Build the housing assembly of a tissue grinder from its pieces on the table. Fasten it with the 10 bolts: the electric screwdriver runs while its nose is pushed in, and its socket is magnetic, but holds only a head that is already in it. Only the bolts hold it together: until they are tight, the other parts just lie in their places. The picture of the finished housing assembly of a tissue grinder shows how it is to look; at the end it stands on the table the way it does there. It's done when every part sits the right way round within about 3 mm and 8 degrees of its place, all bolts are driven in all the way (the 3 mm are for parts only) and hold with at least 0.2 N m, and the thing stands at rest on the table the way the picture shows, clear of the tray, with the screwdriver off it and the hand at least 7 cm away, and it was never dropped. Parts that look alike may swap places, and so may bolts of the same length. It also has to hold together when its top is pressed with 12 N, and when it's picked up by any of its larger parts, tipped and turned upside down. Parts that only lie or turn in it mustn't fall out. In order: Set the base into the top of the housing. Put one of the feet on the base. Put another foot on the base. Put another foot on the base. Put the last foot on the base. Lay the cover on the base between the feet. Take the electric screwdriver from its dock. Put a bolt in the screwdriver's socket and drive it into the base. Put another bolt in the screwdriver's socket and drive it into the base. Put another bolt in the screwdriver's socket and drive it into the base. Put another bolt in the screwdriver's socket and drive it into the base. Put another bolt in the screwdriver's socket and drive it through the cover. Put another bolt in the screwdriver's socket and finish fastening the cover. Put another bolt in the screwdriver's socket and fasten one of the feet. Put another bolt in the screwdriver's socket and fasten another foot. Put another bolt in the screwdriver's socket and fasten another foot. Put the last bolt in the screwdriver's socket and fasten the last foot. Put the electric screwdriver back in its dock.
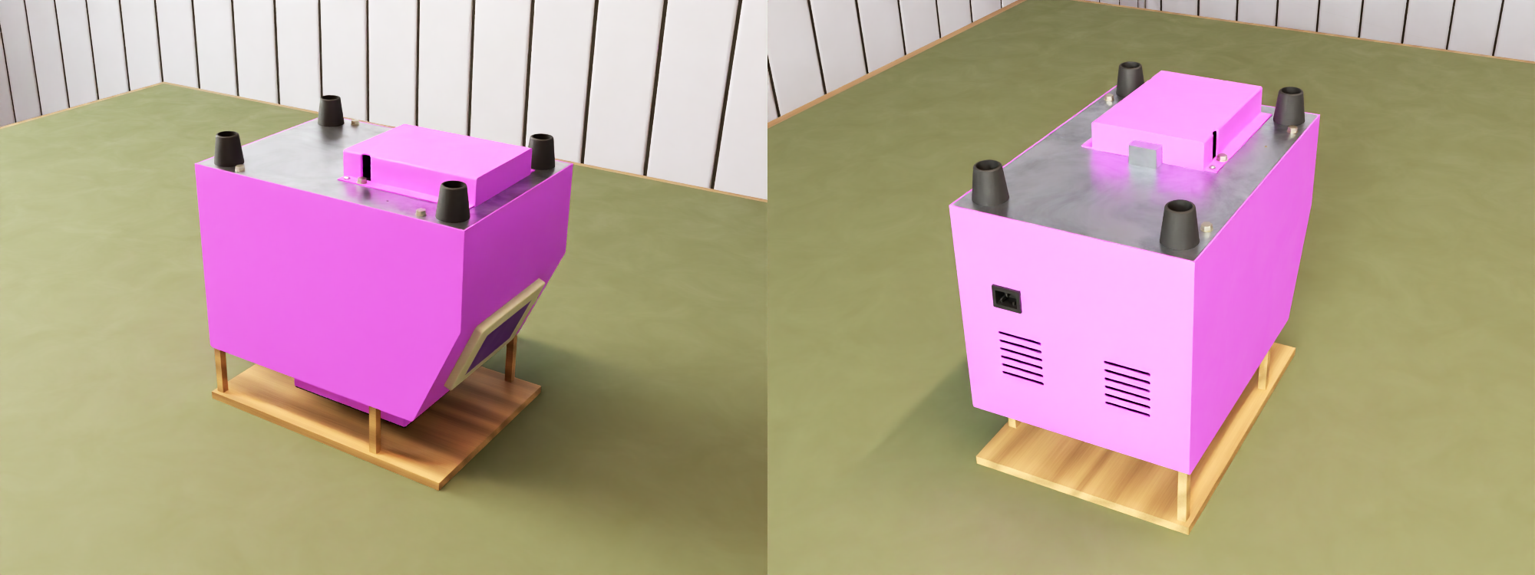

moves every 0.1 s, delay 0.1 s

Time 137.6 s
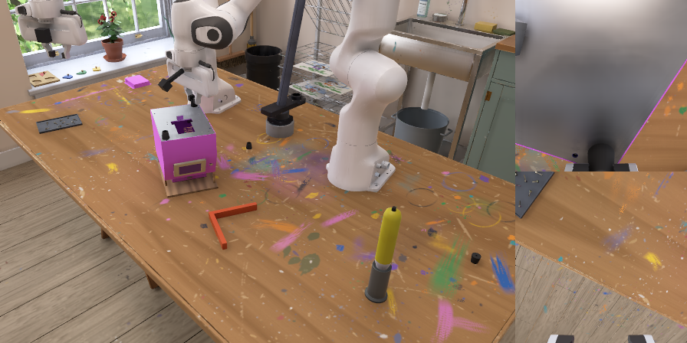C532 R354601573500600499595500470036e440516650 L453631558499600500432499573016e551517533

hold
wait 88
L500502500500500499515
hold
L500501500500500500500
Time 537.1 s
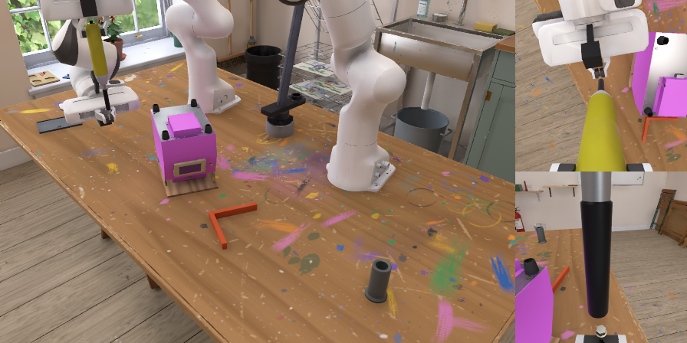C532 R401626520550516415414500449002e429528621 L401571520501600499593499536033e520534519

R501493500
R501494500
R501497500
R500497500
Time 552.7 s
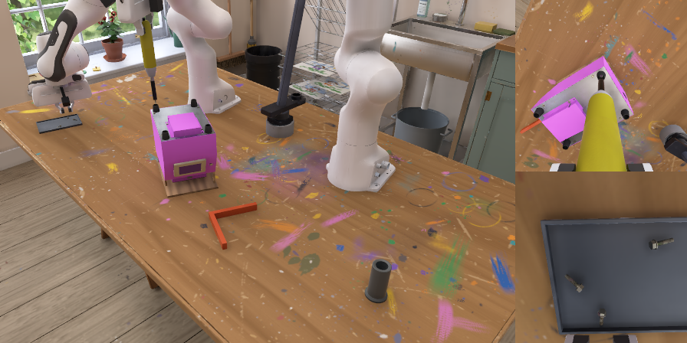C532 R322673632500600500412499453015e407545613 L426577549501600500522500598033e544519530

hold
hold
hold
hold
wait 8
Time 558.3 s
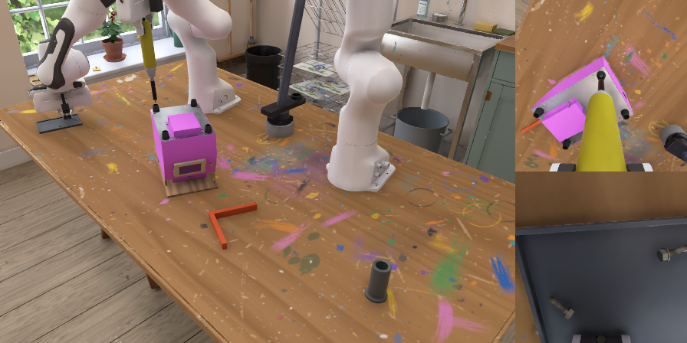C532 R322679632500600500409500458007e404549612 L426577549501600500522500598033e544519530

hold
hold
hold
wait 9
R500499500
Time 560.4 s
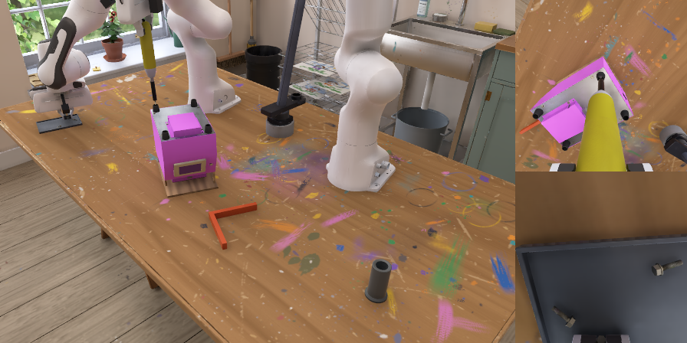C532 R323678630500600500409500458006e405548611 L425578549501600500522500598033e543520530

L500506500
L500505501
L500504501
L500503500
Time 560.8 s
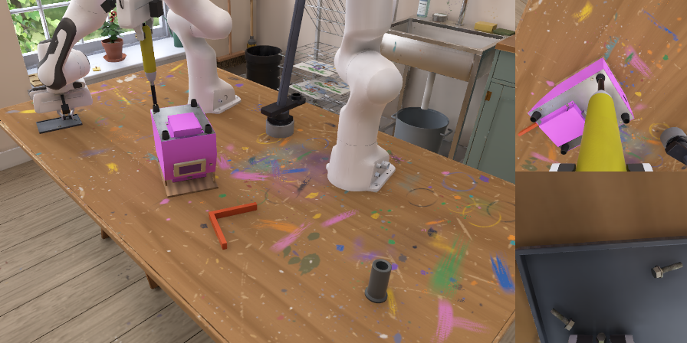C532 R323678630500600500409500458011e405548611 L425580550501600500522500598033e543520530

hold
L500501499
R499500503 L500502500
R497500506 L501503499
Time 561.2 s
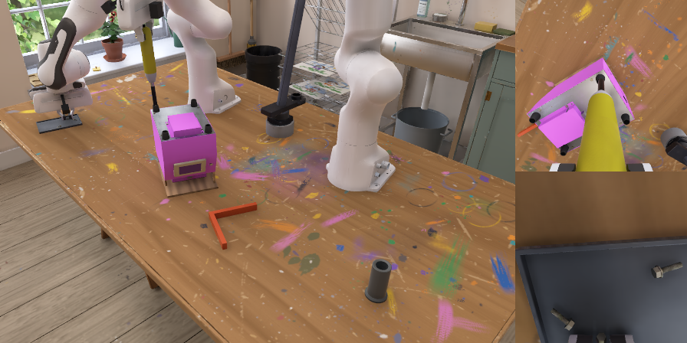C532 R323678630500600500409500458011e405548611 L425581550501600500522499598033e543520530

R497500506 L501504499
R499499503 L501504499
R500500502 L500505499
R500501501 L500506500
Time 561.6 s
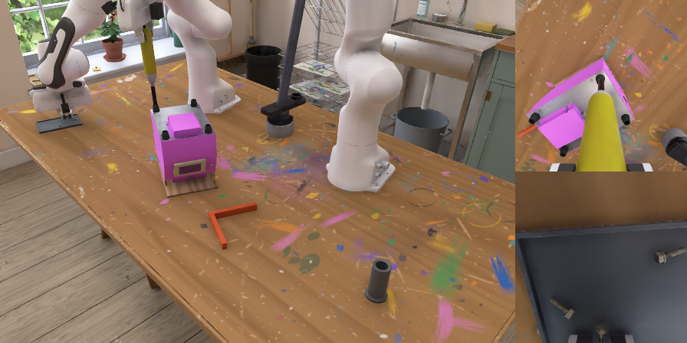C532 R322678632500600500409500457011e404549612 L425581549501600500522499598033e543520530

L500506500
R501501500
hold
hold
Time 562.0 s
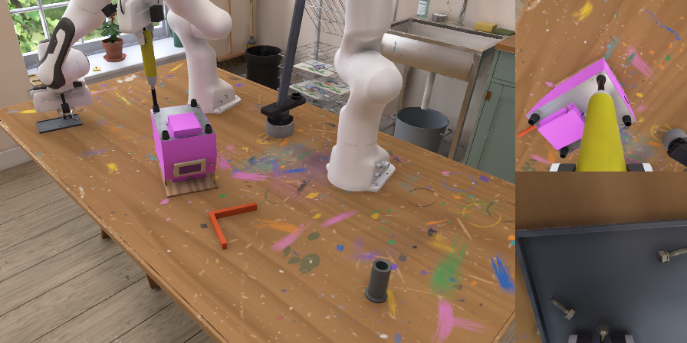C532 R322679632500600500409500458011e404549612 L425583549501600500522500598033e543520530

hold
hold
hold
hold
hold
hold
hold
hold
R500501500
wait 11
R500500501500500500497
L500501500
hold
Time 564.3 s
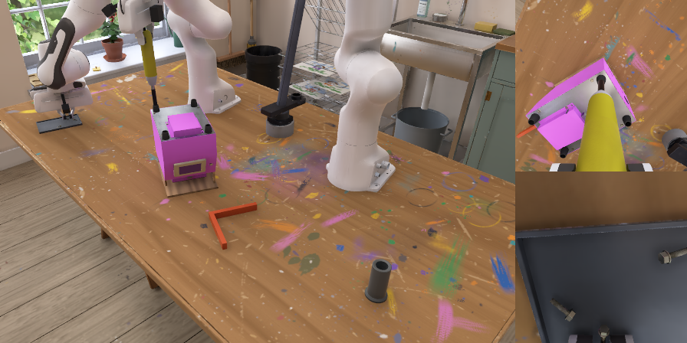C532 R322679632500600500409500458011e404549612 L425583549501600500522500598033e543520530

R500500499500500500497 L500503500
L500504500
L500504500
hold
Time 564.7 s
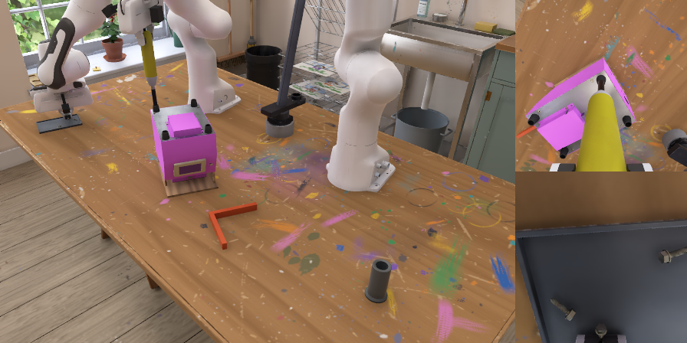C532 R322679632500600500409500458002e404549612 L425583549501600500522500598033e543520530

hold
L501504500
hold
hold
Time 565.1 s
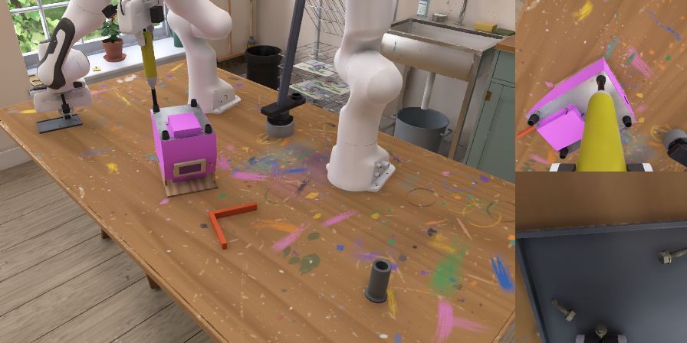C532 R322679632500600500409500458002e404549612 L425584549501600500522500598033e543520530

hold
hold
L500504500
R499499501
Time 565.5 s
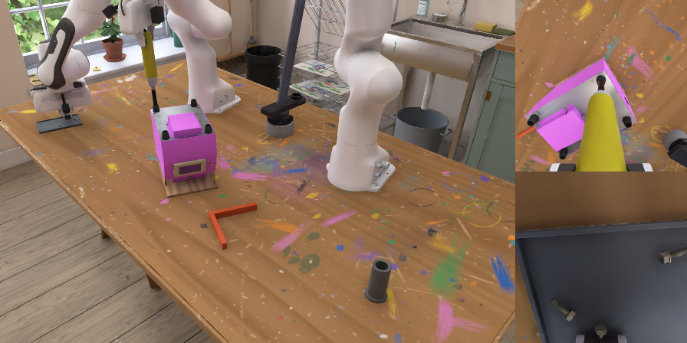C532 R322679632500600500409500458002e404549612 L425584549501600500522500598033e543520530

R499494500
R500488500
R502482497499500499500
R505476495498500499500
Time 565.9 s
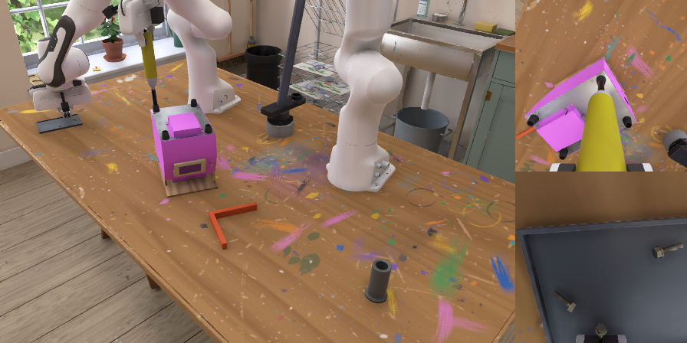C532 R322676632500600500409500458002e405547612 L425584549501600500522500598033e543520530

R510472487495500497500 L500504500
R517472479492499495500
R522475469488499492500e517476518
R527478461485499490500
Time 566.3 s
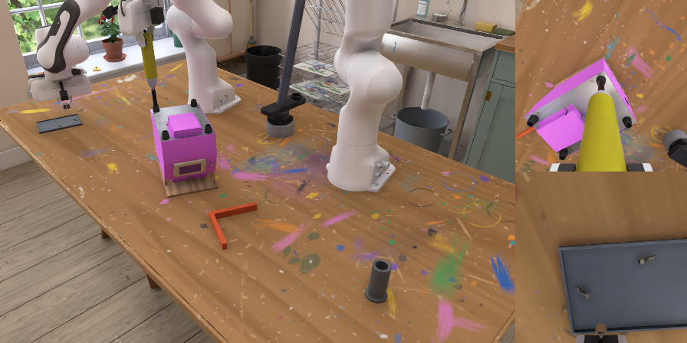C532 R326665627504600493410500457002e412538618 L425584549501600500522500598033e543520530

R530480458483499490500
R531480458483498490500
R532479456482498490500
R533479455482499489500
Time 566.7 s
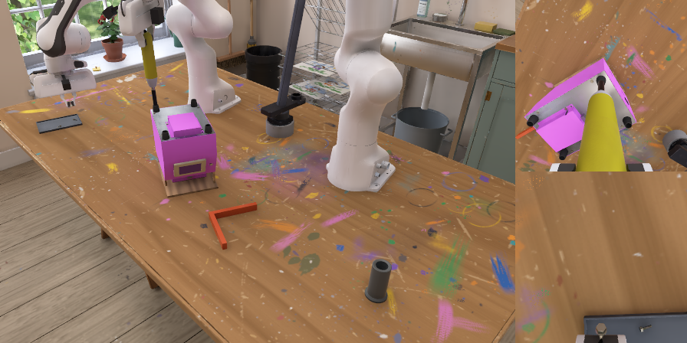C532 R338656610517594470411502455002e417529627 L425584549501600500522500598033e543520530

R534478455482499489500 L500504499
R534477457482498490500
R533477458482499490500
R533478458482499490500 L500504500
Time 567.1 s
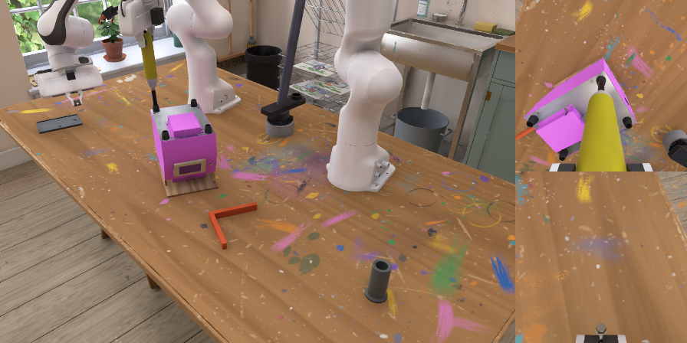C532 R353647591530580448412503453002e422524634 L425585549501600500522500598033e543520530

R533479458482499490500
R533480458482499490500 L500504500
R533479458482499490500
R533476458482499490500 L500504499
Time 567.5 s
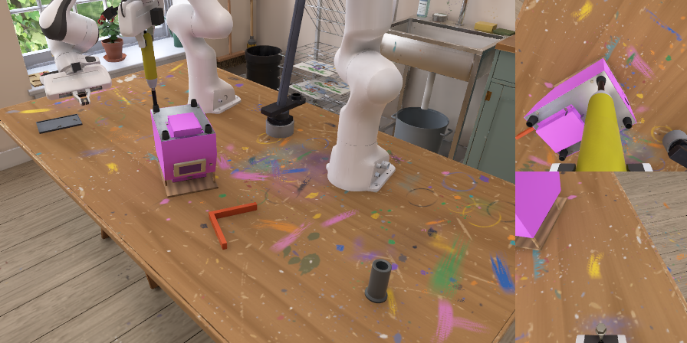C532 R367638573541559431413502451002e424522637 L425585549501600500522500598033e543520530

R531475458482499490500 L500505500
R529477459482500491500e504503489
R526481463483500491500
R523483469485500493500
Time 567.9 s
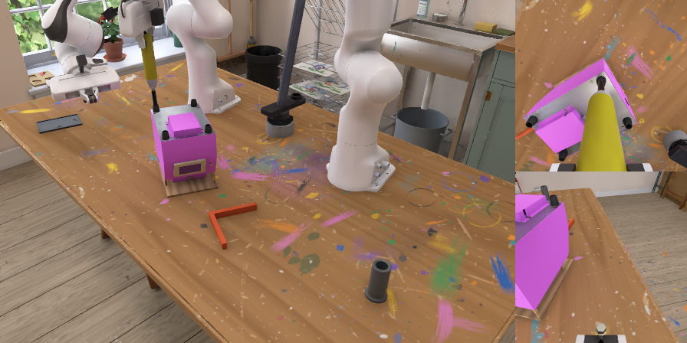C532 R380628555548534419414501449002e426522635 L425585549501600500522499598033e543520530

R516488478489500495500
R510493485493500496500
R504497492 L500504500
hold
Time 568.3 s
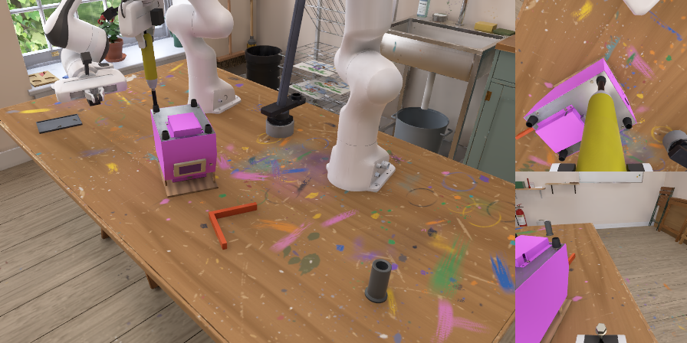C532 R387623545550517415414500449002e427523631 L425585549501600500522500598033e543520530

hold
hold
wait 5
R501500499 L500503500
R503501494 L500501500
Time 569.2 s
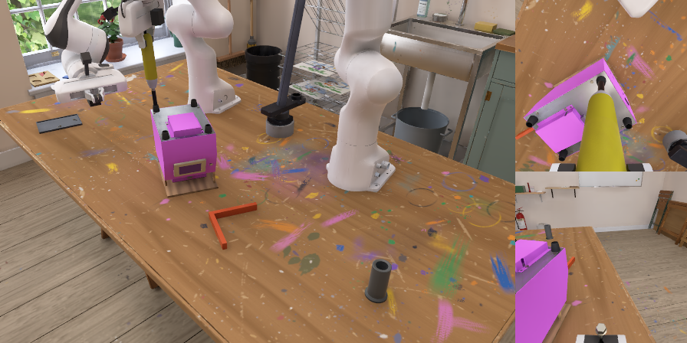C532 R387622544550515415414500449002e427524631 L425585549501600500522500598033e543520530

R506502488 L501497500
R512505478 L501491500
R517507469 L500485500
R522508462 L499479498
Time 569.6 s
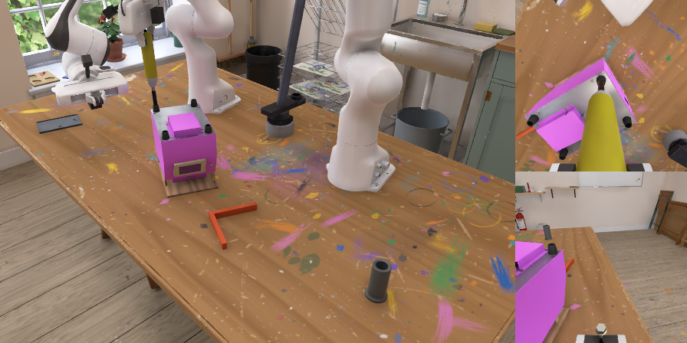C532 R390623539550515415414500449002e427525628 L426584549501600500522500598033e544520530

R523508461 L496479495
R521507467 L488484486
R515505477 L480488477
R507502488 L473489468500501500500
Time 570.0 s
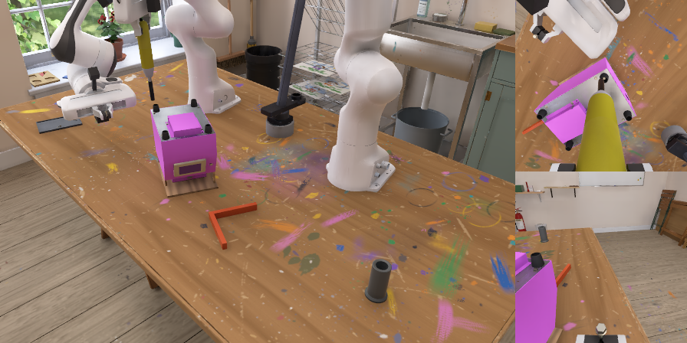C532 R399627523551515415414500449002e429528621 L423576547501600500522500597033e542520529

R502501497 L469488463500503500500
L470488463500509500500
L474490467500518500500
L478491474500528501500
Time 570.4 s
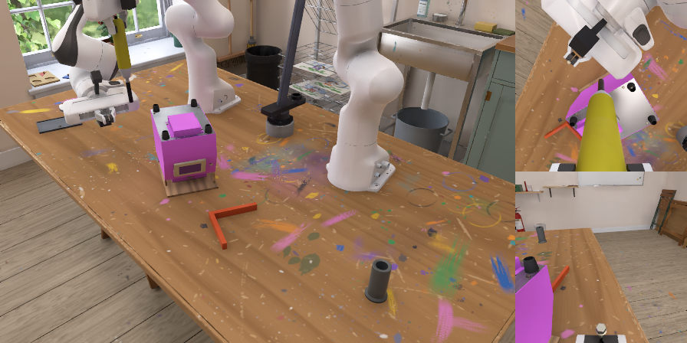C532 R401627520550515415414500449002e430529619 L411571532502600500529499596033e530526525

R500500500 L481493477500535501500
L485497482500538500500
L490500487500538500500
L494504493500534500500
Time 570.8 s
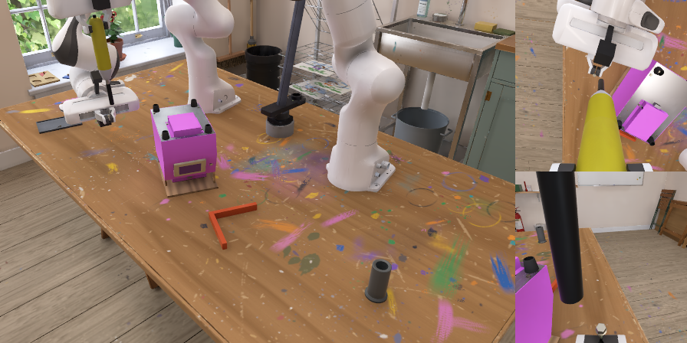C532 R401627520550516415414500449002e430529619 L403569522501600500571499570033e520533521

L497506496500527501500
L499505500500515500500
L501500499500505500500
hold
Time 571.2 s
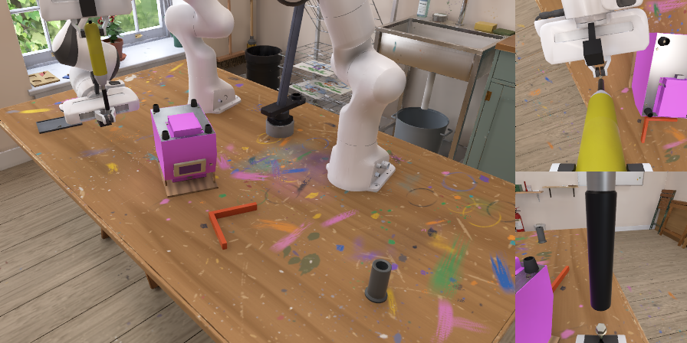C532 R401627520550515415414500449002e430529619 L401571520501600499593499537033e519534519

L500499501
hold
hold
hold
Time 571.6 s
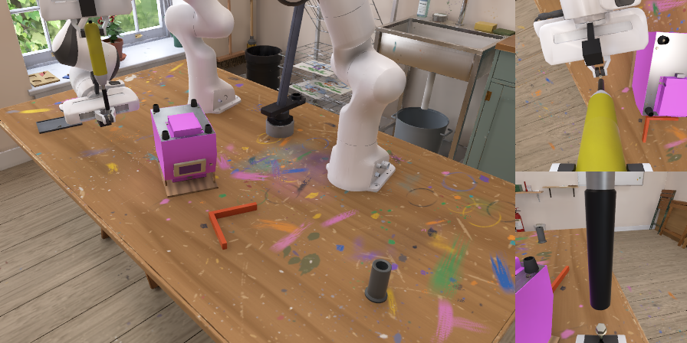C532 R401627520550515415414500449002e430529619 L401571520501600500593499536033e519534519

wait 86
R500499500
R500496499
R500494499
R501493499
R501493499
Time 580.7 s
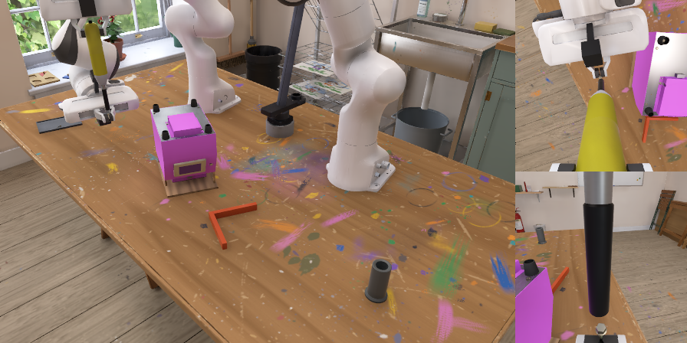C532 R401626520550515415414500449002e430528620 L401571520501600500593499536033e519534519

R501494499
R501496500
R501496500
R500496500
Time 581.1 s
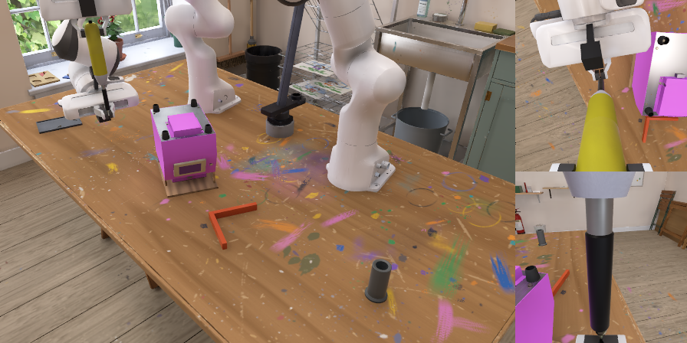C532 R401623520550515415414500449002e431527622 L401571520501600500593499536033e519534519

R500496500
L500500500500499500500
L501501500500497500500
L501501500500492500500
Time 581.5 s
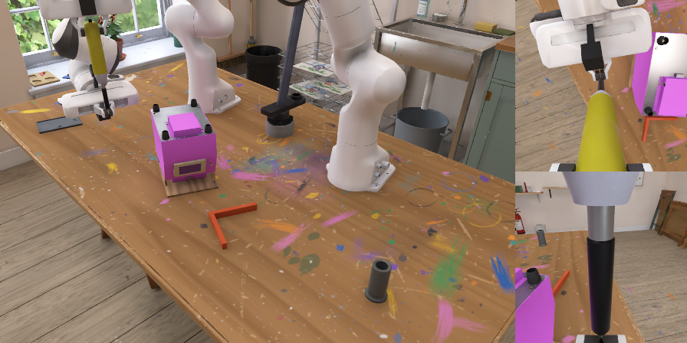C532 R401622520550516415414500449002e431527623 L401570520501600500593499537033e519534519

R501497500 L500501500500485500500
L500501499500477500500
L500502499500469500500
L500502500500464500500
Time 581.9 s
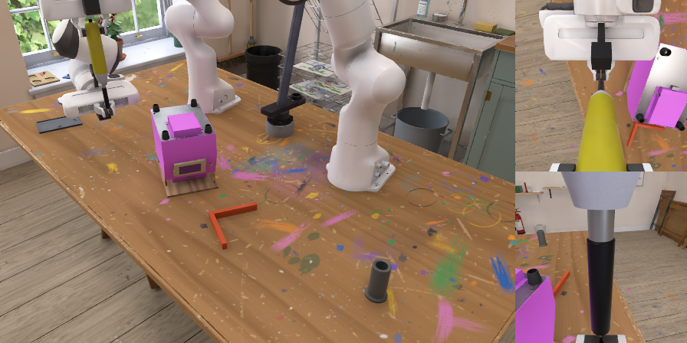C532 R401622520550516415414500449002e431526623 L401570520501600500583499556033e519534519

L500502500500463500500
L500501500500463500500
L500501499500462500500
R500499500 L500501500500462500500
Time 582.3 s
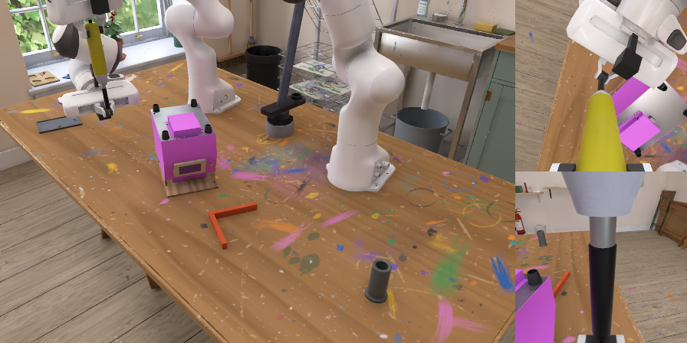C532 R401622520550516415414500449000e431526623 L401571520500600501540499592033e520533520

L501500500500463500500
R501498499 L501499500500463500500
L500500501500463500500
L500500500500463500500
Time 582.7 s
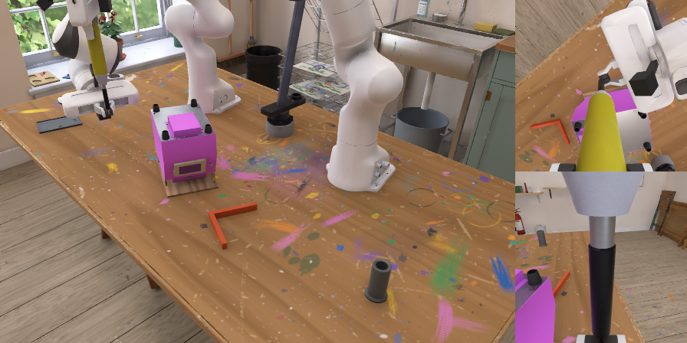C532 R402622520550516415414500449002e431526623 L401571520500600500484500599033e520533522

R500498499 L499501500501463500500
R500499499 L499500499501463500500
L500500500501465500500
R501500499 L500500501501470500500
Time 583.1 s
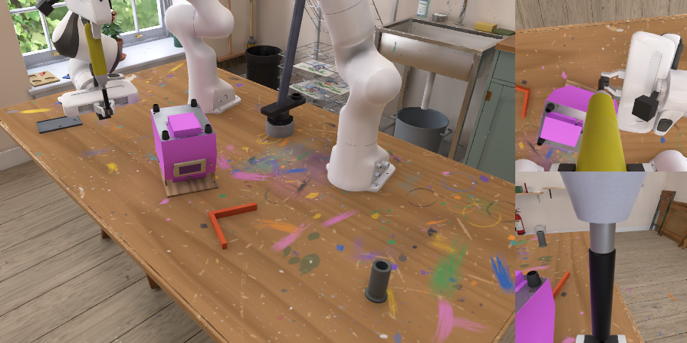C532 R402621519550516415414500449002e431526623 L401571519501600500433500574033e519533523

L500500500501478500500
L500500500501488500500
L500500501501499501500
L500500501501508501500
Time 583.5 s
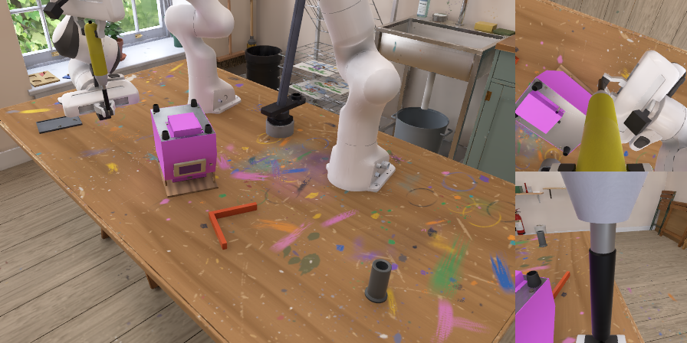C532 R402622519550515415414500449001e431526623 L401571519501600500412501547033e519533523

L499500501501514500500
L499500500501517500500
L499500500501517500500
L500499500501513501500
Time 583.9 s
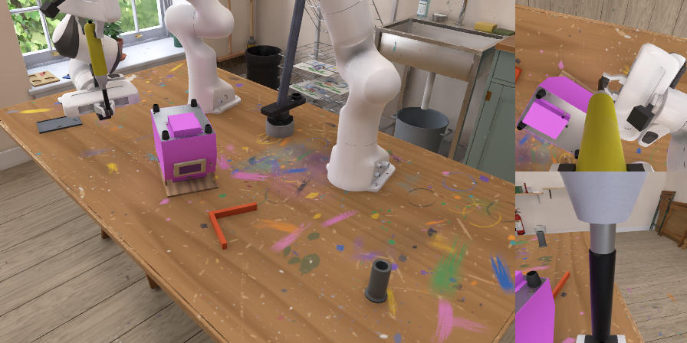C532 R402622519550515415414500449001e431526623 L401571519501600500422501562033e519533523

L500500500501508501500
L500499501501504500500
hold
hold
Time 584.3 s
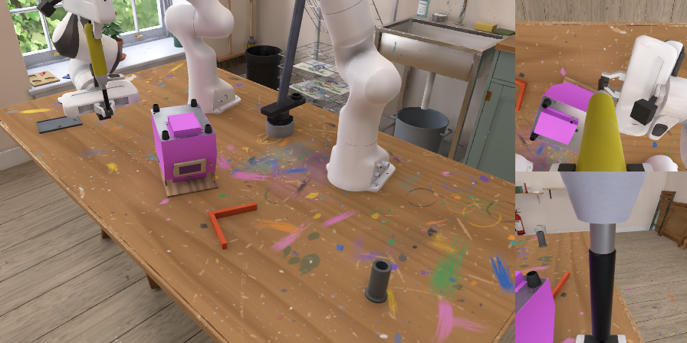C532 R402621519550515415414500449002e431526623 L401571519501600500431501573033e519533523

hold
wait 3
R500500500500500500510 L500500500
hold
hold
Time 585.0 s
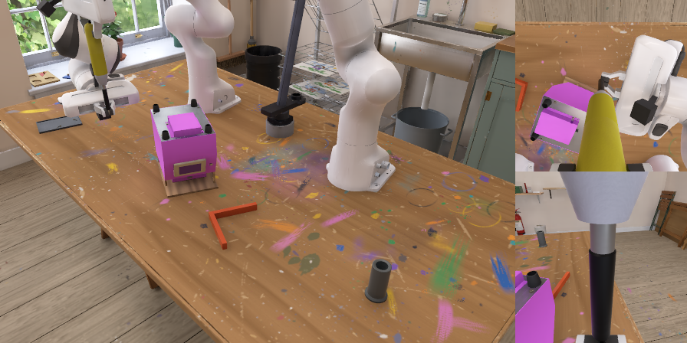C532 R402622519550515415414500449002e431526623 L401571519501600500431501573033e519534523

hold
L500498500501500500500
L500498500
R500502500
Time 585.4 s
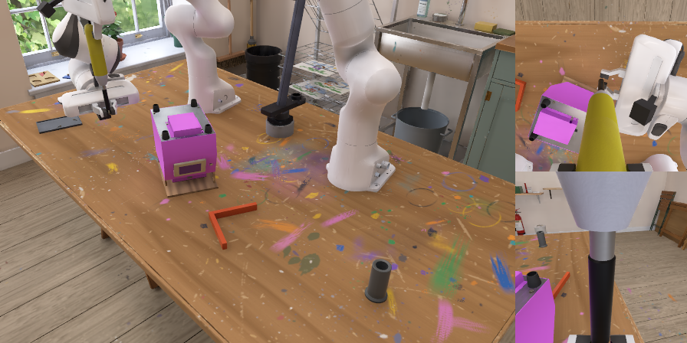C532 R402621519550515415414500449012e431526623 L401571519501600501431500573033e519533523

R500506500
R500509500
R500510500
R500508500
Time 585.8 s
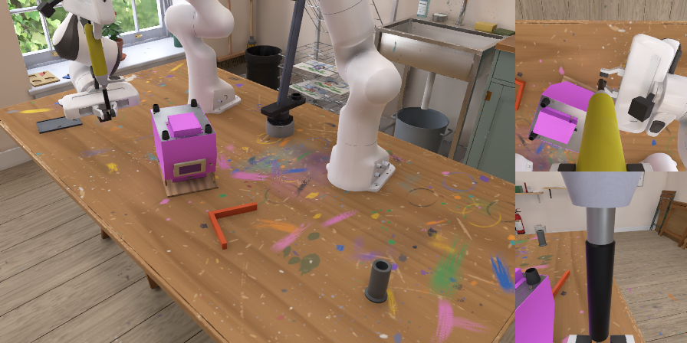C532 R402624519550515415414500449012e431527622 L401571519501600501431500573033e519534523

hold
hold
hold
hold
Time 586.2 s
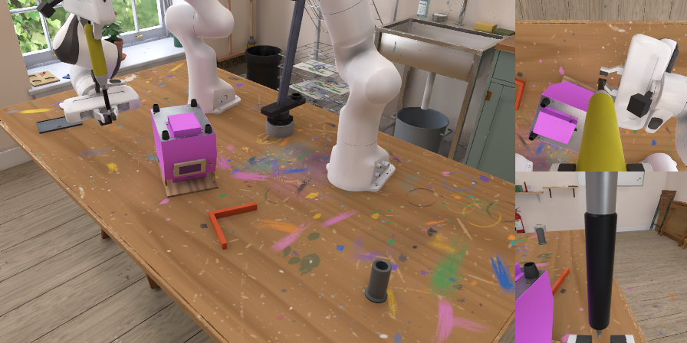C532 R402626519550515415414500449012e430528620 L401571519501600501431500573033e519534523

hold
hold
hold
hold
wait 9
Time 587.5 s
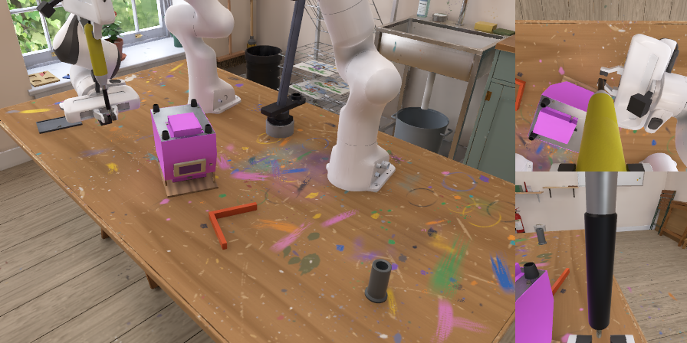C532 R402626519550515415414500449012e430528620 L401571519501600501431500573033e519534523

hold
hold
hold
hold
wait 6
